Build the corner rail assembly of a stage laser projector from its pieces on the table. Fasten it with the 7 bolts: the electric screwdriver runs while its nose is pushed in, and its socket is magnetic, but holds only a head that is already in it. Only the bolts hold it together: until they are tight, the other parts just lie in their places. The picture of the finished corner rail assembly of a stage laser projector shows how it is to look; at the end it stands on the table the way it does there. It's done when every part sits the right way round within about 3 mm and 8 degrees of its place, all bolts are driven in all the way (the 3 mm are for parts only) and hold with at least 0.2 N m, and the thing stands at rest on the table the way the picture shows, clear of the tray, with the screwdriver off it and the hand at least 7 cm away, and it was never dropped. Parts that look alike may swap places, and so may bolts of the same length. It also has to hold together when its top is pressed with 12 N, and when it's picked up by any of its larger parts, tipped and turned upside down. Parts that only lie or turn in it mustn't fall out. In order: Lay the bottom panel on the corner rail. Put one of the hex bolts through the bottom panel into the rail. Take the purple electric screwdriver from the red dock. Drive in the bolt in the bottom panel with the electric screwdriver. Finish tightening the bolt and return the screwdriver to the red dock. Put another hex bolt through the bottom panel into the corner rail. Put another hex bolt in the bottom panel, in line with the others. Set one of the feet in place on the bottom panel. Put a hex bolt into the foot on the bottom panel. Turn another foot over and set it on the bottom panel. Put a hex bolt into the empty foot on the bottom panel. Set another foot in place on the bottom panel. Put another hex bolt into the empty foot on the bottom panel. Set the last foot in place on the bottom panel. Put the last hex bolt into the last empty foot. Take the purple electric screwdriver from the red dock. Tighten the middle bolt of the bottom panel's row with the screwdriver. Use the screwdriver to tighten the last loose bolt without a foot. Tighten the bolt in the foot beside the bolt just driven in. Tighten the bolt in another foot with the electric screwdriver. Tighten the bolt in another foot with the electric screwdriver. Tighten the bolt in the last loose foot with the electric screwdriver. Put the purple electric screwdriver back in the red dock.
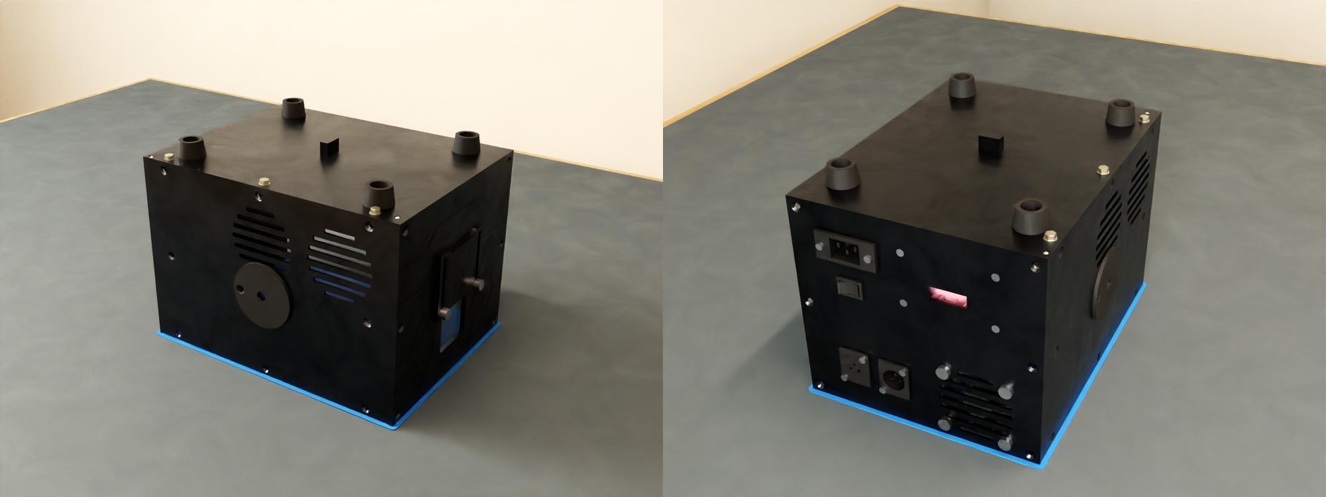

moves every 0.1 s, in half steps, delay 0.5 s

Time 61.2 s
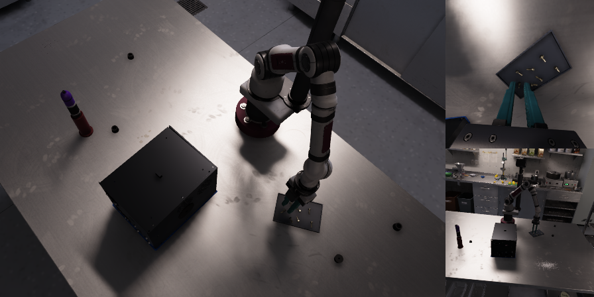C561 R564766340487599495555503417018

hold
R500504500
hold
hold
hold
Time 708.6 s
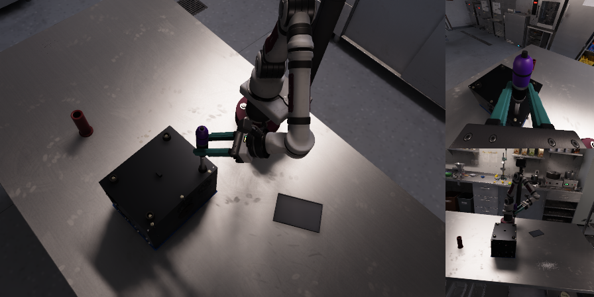C561 R493691357413545519521500598030

hold
hold
hold
hold
hold
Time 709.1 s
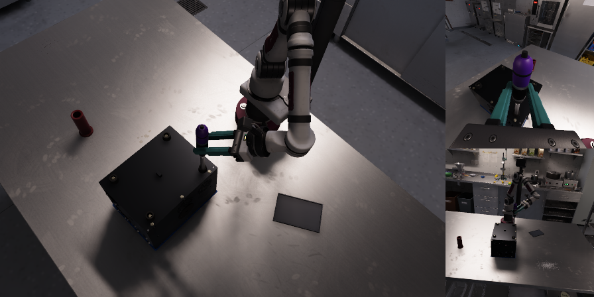C561 R493690357413546519521500598030

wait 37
R500490500
R500474502
R483464510
R459464527500502500500
R436472544500506500500
R427480557500512502500
R425488565501516502500
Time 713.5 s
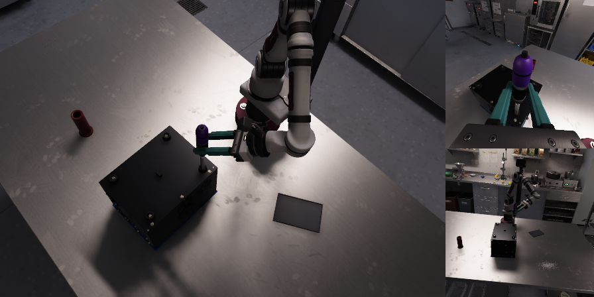C561 R493688357413546519521500598030

R429490567501520502500
R434496569501518502500
R443500567500512502500
R459506554500506502500
R475512537
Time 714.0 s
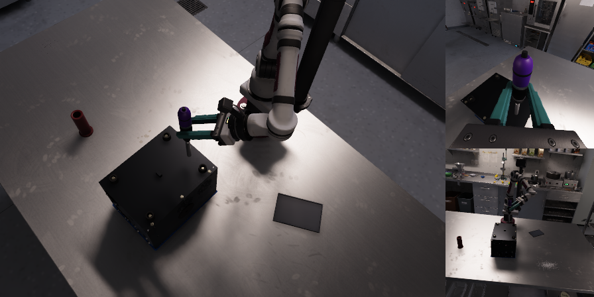C561 R481682365414547522525500597030

R487510520
R496504509
hold
R500500500
hold
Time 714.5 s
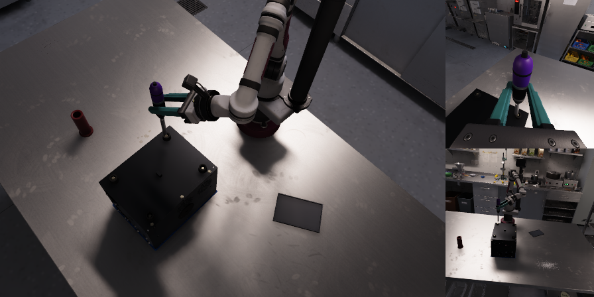C561 R465682382418546533537500593030

hold
hold
hold
hold
hold
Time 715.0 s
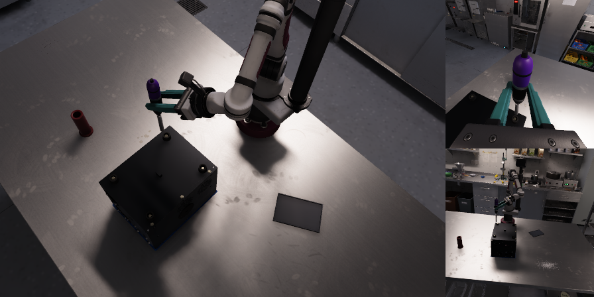C561 R464683384417546533537500593030

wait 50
R501502496502500499500
R502506490507500497500
R502508484509500496500
R501512480509500496500
R501512480509500496500
R504510482509500496500
R505506489
R501502494502500499500
hold
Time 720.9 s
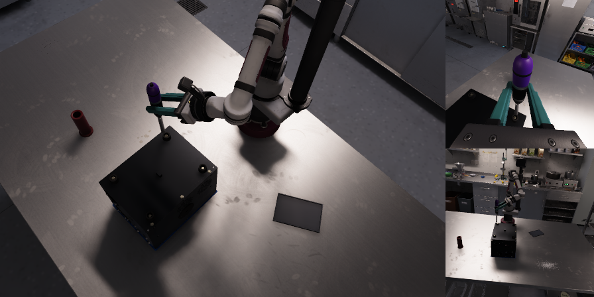C561 R464685382419546536538495593030

hold
hold
hold
R500500500
R502504500
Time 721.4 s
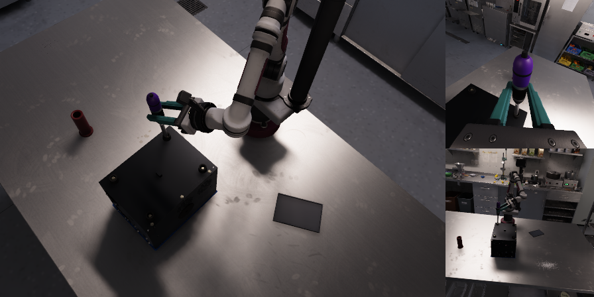C561 R464687379420546538538489592030

hold
R502504500
R500504500
R500506498
R500508500
R500508500
hold
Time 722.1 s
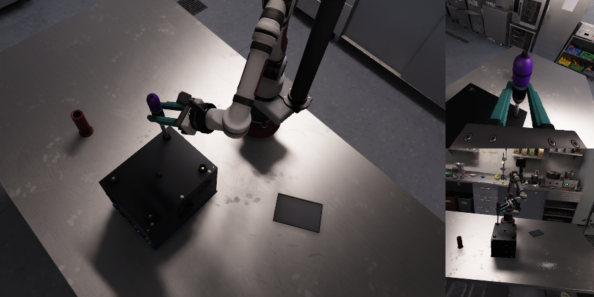C561 R465687379420546538538489592030

R500506502
R501506502
hold
hold
R499502498
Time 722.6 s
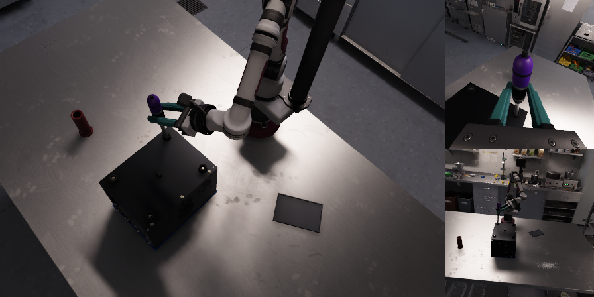C561 R465688379420546539538488592030

hold
hold
hold
hold
hold
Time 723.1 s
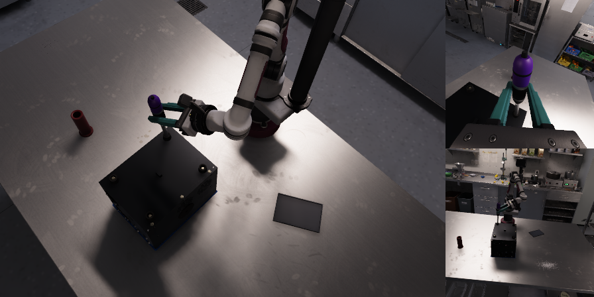C561 R465689379420545539538488592030

hold
R500502500
R503502507493500503500
R504502511489500504500
R505502514488500505500
R503502513488500505500
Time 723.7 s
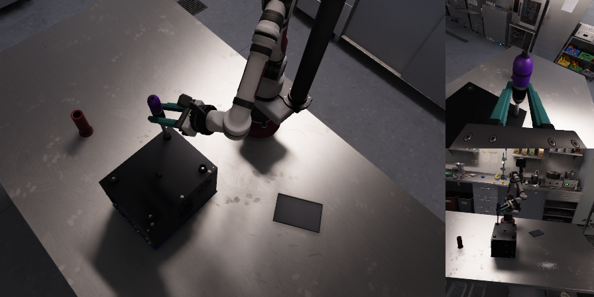C561 R465688379420545539538487592030

R504502511491500504500
R502504509491500504500
R501506504
hold
hold
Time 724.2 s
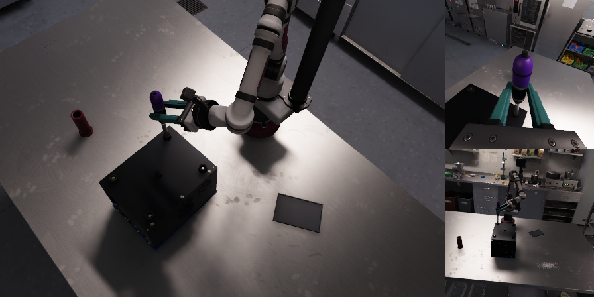C561 R466689382418546535537496593030

R498504500
R500506500
hold
hold
R498502500
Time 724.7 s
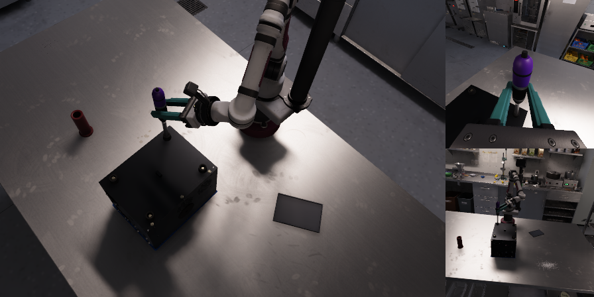C561 R466689383418546533537499593030

R498500500
R500498500
R500496500
hold
hold
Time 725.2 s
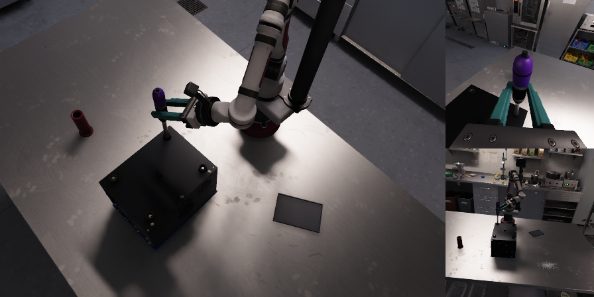C561 R466689383418546533537499593030

hold
hold
hold
hold
hold
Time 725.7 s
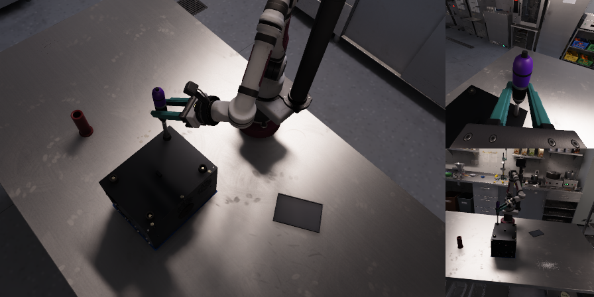C561 R466689383418546533537500593030

R500500498
R500504498
R500506498
R500508498498500501500
hold
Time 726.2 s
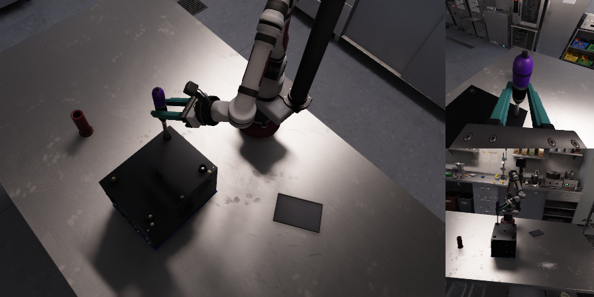C561 R466689383418546533537500593030

R498506500
R498506500
hold
hold
R500506498
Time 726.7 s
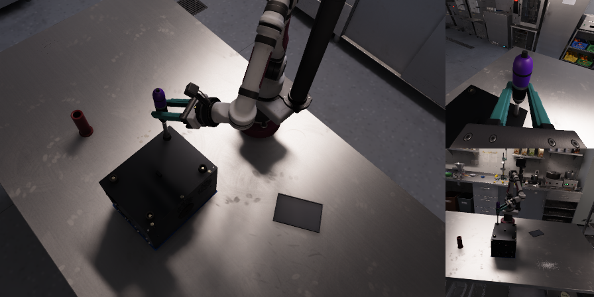C561 R467689383417545534537499593030

hold
hold
hold
R500506500
hold
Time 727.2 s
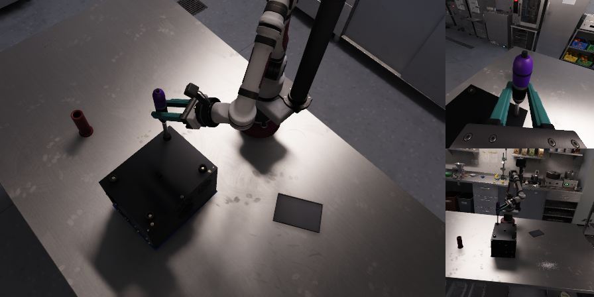C561 R466690383418545534538499593030

R500506500
hold
R499508498
hold
hold
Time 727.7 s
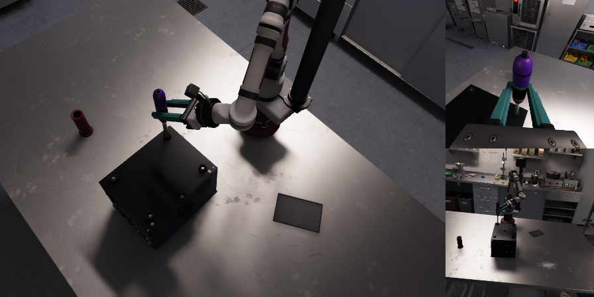C561 R467690383417545534537499593030

hold
hold
hold
hold
R500500500
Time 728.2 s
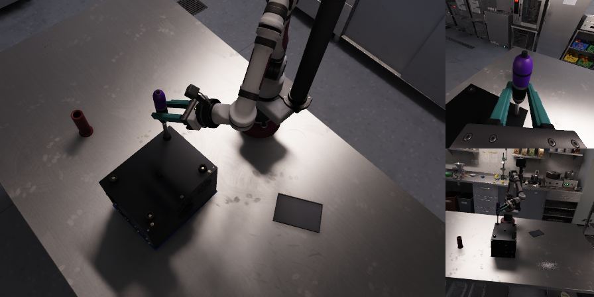C561 R466690382417545534537499593030

R500496500
R500496500
hold
hold
hold
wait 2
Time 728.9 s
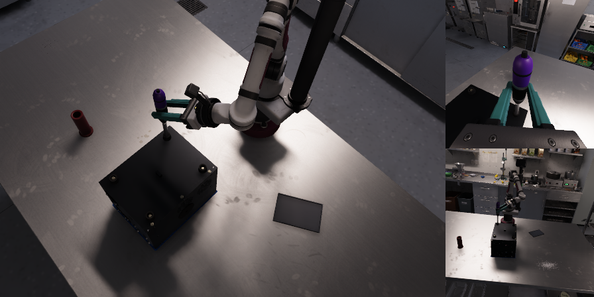C561 R467690383417545534537499593030

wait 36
R500492498
R500476498
R483464486
R460464470
R441470453
R430476440
R423482433
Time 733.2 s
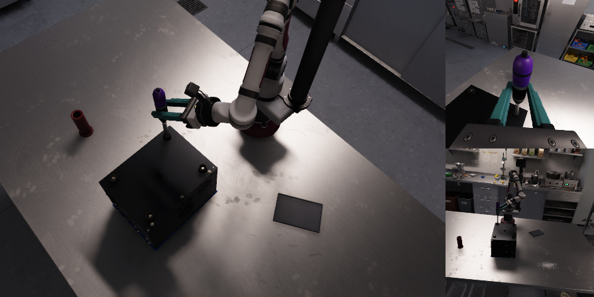C561 R467688383417546533537500593030

R422488430
R426492429
R432496432
R437502436
R440510439
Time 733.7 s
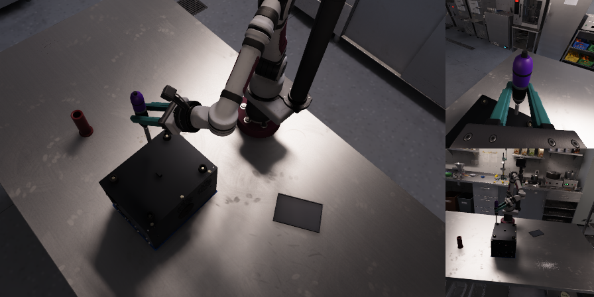C561 R454681372418546534539500592030

R454514452
R470514468
R485510484
hold
hold
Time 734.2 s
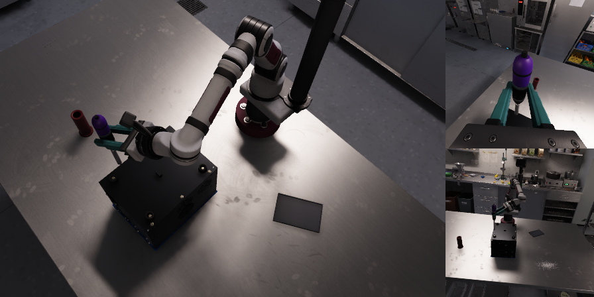C561 R435681353418546534539500592030

R500498500
hold
hold
hold
hold
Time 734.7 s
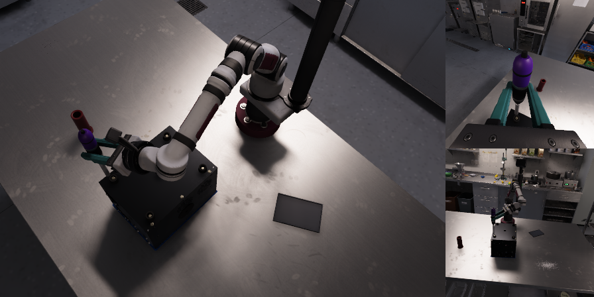C561 R431683349417546533538500593030

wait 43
R502506500499500498500
R504514501497500495500
R506516501497500495500
R506514501497500497500
R504510501
R502504500
R502500500500500498500
hold
R500498500500500500500
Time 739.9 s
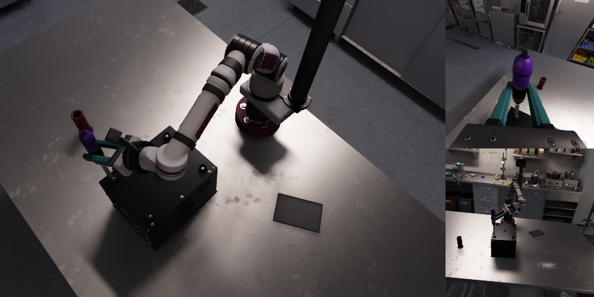C561 R431686349419548532538501593030

hold
hold
R500502500
R498504500
R498506500
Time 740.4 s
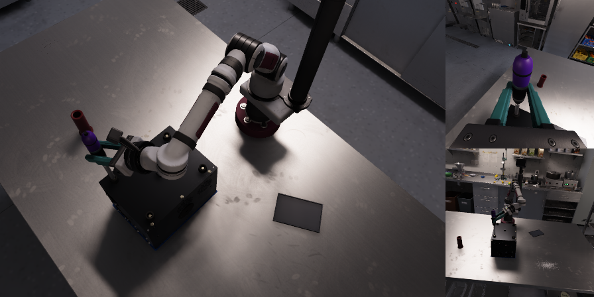C561 R432687349419550532538501593030

R500504500
R502504500
R502506500
R500508500
R500508500
R502508500
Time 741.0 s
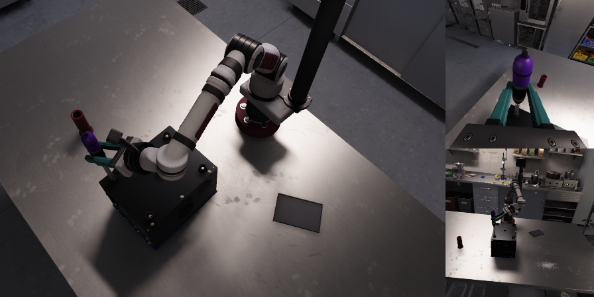C561 R431687349419549532538501593030

R502508500
hold
hold
hold
R500504502
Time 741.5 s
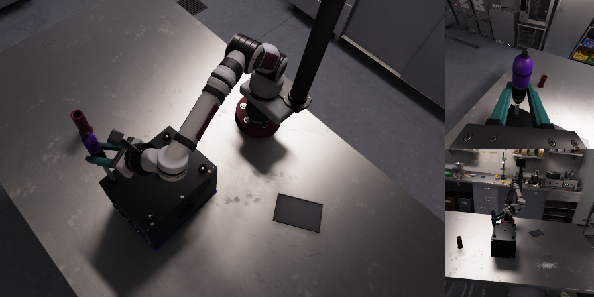C561 R432688349419549532537502593030

hold
hold
hold
hold
hold
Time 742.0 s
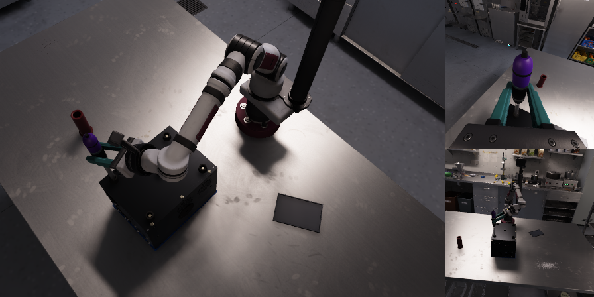C561 R432688349419549532538501593030

hold
R502502499501500502500
R508504494504500507500
R508506492506500508500
R503508495
hold
R499506498
hold
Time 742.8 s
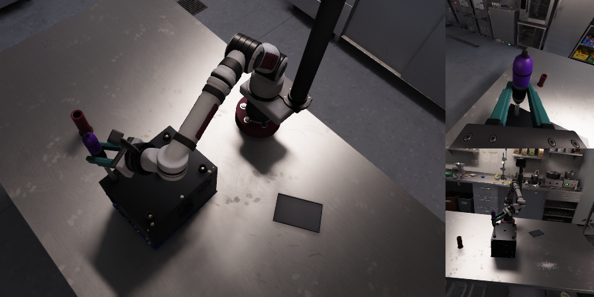C561 R432689349419548532537501593030

hold
R498506500
hold
R500504500
R500500500
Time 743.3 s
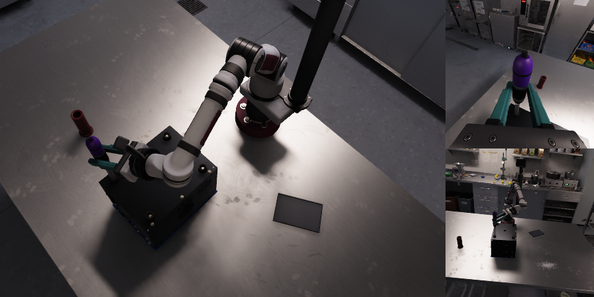C561 R433689348418545534537499593030

hold
R500498502
hold
hold
hold
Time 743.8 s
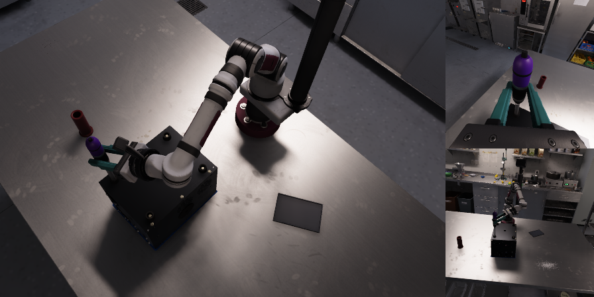C561 R433689348417545534537499593030

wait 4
R500504498
R500506498
R499508498
R498508500
R498508500
hold
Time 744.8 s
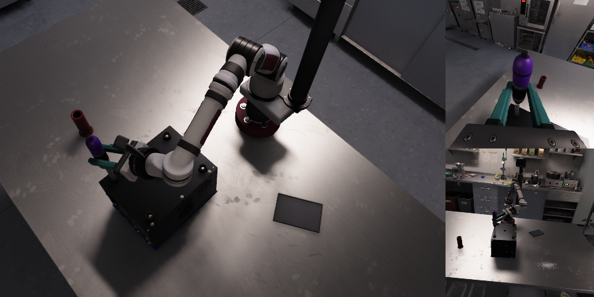C561 R433689348418546533537500593030

hold
R500506502
hold
hold
R498506500
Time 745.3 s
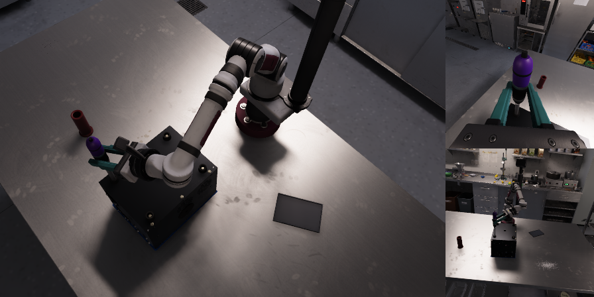C561 R433690348418546534537499593030

hold
R498506500
hold
hold
hold
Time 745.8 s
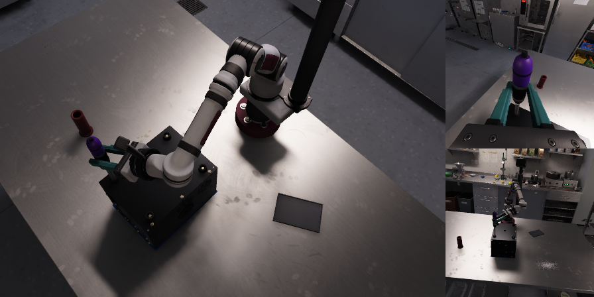C561 R433690348417546533537500593030

hold
hold
hold
hold
hold
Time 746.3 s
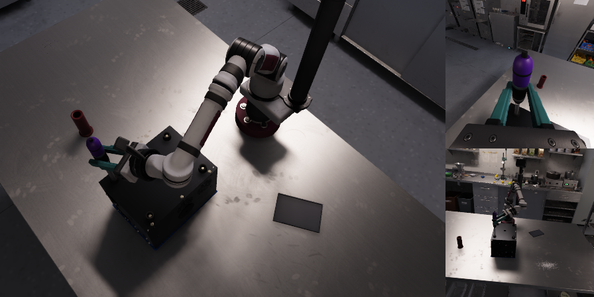C561 R433690348418546533537500593030

hold
hold
hold
R498500500
R498496500
